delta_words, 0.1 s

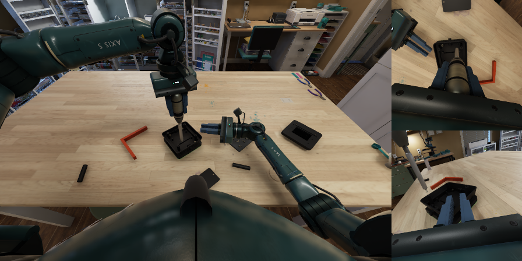R 34 433 402, -98 11 19, 19 -1 98, 14. L -56 280 336, 1 100 0, -94 1 -34, 33. Base. Head 0 48. Camera 1280, 0 74 67, 100 0 0

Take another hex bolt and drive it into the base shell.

R right 15 up 16 near 24 tipaway 0 close 7 L left 5 down 7 near 8 tipaway 0 close 33 B500500500
